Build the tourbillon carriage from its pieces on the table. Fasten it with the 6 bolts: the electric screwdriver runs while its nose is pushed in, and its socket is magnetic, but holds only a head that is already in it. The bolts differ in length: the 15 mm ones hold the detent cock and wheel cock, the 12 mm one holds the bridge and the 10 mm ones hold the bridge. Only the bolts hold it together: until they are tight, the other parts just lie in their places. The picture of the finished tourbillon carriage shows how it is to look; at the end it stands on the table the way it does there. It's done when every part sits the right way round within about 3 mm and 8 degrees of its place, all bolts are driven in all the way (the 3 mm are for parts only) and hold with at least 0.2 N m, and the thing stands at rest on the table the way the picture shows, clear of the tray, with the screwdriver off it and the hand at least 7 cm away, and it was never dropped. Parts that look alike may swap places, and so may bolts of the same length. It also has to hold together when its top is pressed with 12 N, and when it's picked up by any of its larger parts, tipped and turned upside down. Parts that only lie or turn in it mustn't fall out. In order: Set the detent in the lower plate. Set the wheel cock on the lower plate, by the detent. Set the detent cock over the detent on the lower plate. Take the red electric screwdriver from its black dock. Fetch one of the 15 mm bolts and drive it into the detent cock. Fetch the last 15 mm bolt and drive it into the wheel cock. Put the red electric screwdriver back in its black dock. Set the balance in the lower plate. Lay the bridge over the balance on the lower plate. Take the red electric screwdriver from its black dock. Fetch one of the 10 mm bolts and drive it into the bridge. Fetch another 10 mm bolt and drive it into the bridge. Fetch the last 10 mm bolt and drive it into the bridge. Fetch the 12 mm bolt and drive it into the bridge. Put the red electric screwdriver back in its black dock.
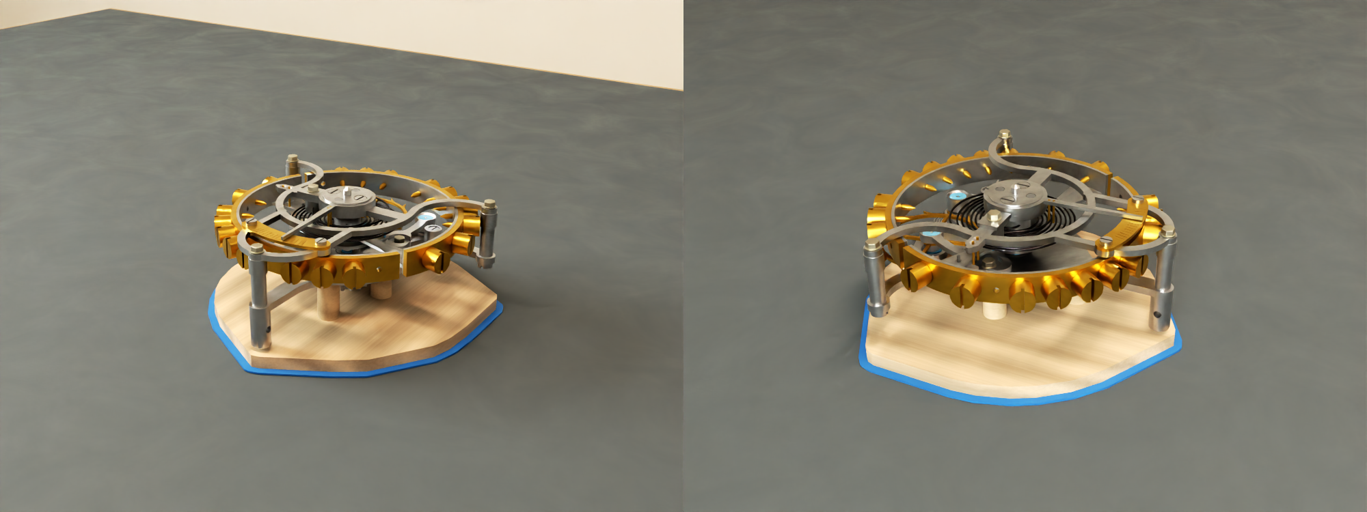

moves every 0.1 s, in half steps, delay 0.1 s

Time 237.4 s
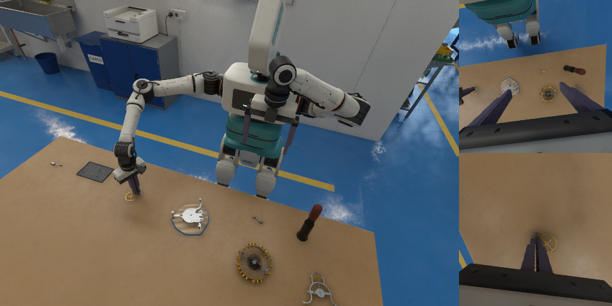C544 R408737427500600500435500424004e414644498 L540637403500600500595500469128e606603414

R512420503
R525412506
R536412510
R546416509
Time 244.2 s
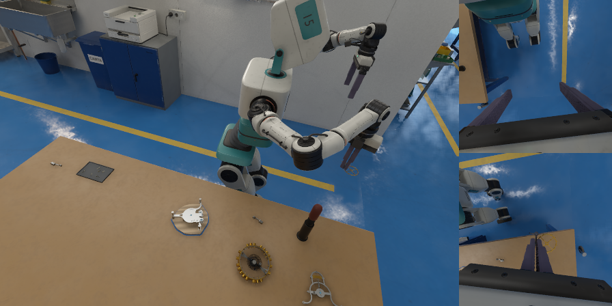C544 R624672421500600500581500442004e558621383 L649637515499600500522500597128e628603581

B441500500
B440500500
B443500500
B449500500
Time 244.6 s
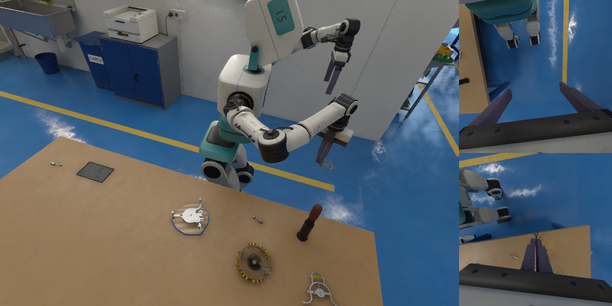C544 R598671427500600500581500442004e533621389 L623636521500600500522500597128e603603587

B458500500
B469500500
B483500500
B495500499
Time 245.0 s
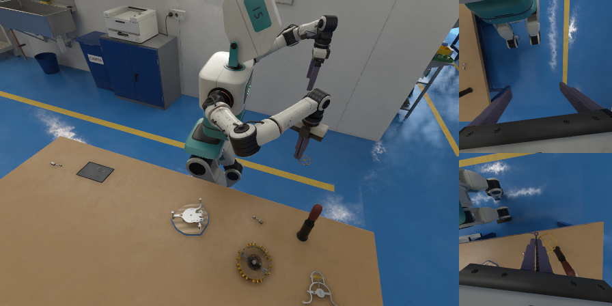C544 R582671431500600500581500442004e520621392 L607636525500600500522500597128e590603590

R502502497 L506502494502502501500 B501500494
R494502491502502501500 L505502489500504500500 B501500487
R483500485500506500500 L497500482500504500500 B500500479
R478498482500506500500 L496498476500506500500 B499500471
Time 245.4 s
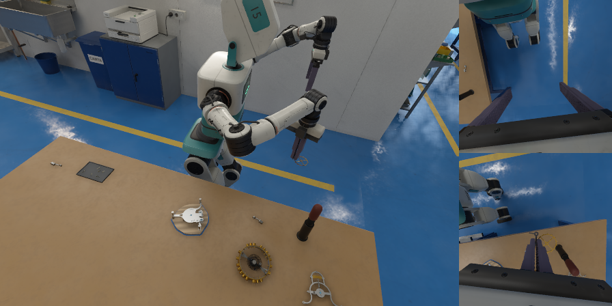C544 R577672427500600500579501438004e512622391 L606637521500600500527500596128e591603585

R477500481500506500500 L498500473500508500500 B499500464
R475500483500506500500 L498500473500506500500 B500500457
R476500485500506500500 L496500476500506500500 B500500451
R478500486500506500500 L495500478500506500500 B500500445
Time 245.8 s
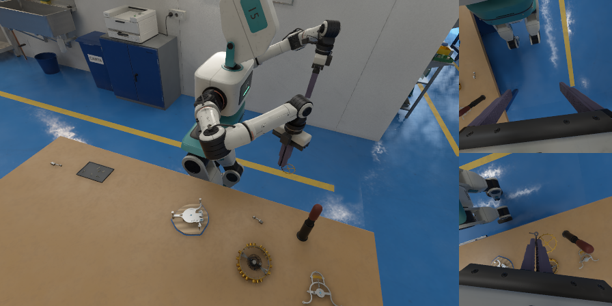C544 R562671417500600500569500428004e495623389 L604637505499600500540500592128e596602572

R477500488499506502500 L494500480500506500500 B500500439
R479500489499506502500 L494500480499506497500 B500500434
R482500491500506500500 L494500482499504497500 B500500430
R483498494 L492500486500504500500 B500500427
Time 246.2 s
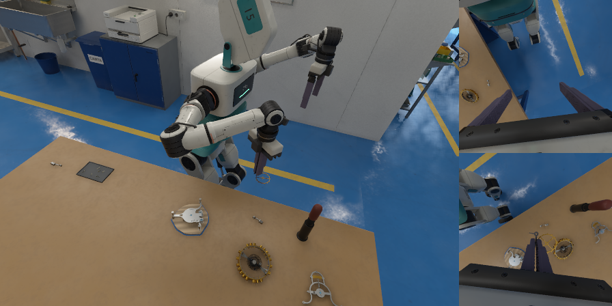C544 R532672403500600500548500412004e457626394 L595637477500600500563500578128e602602541

R483498497500502500500 L493500489 B500500423
R485500498500504500500 L493500489500502500500 B500500421
R488500500 L494500491498504499500 B500500420
R491500499 L496500495 B500500419
